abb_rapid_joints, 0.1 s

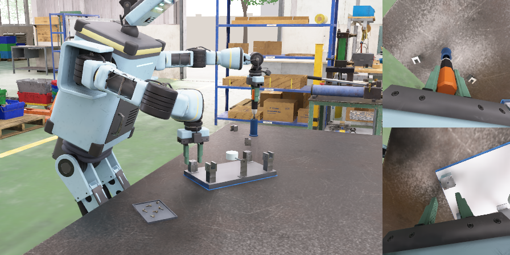R joints 100 28 -102 117 -108 79 -37, 373 -84 76, 0 0 -100, 78 62 0, 42. L joints 110 66 -89 48 -90 89 15, 502 665 200, 0 0 -100, 54 -84 0, 30. Torso joints 444. Base. Camera 786 -1574 558, -26 94 -22, 96 27 0
T_ROB_R: MoveAbsJ [100.2,28.5,-101.9,116.9,-107.7,79.5,-37.3], vmax, fine, tool0;
T_ROB_R: g_MoveTo 41.6;
T_ROB_L: MoveAbsJ [110.3,65.6,-88.9,48.3,-90.3,88.8,15.1], vmax, fine, tool0;
T_ROB_L: g_MoveTo 29.7;
Set_torso [443.8];
Set_base [0.0,0.0,0.0];

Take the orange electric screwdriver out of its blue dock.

T_ROB_R: MoveAbsJ [99.4,36.8,-100.8,121.6,-108.6,80.1,-25.7], vmax, fine, tool0;
T_ROB_L: MoveAbsJ [114.7,65.4,-88.0,48.0,-92.2,93.6,14.9], vmax, fine, tool0;
T_ROB_L: g_MoveTo 0.0;
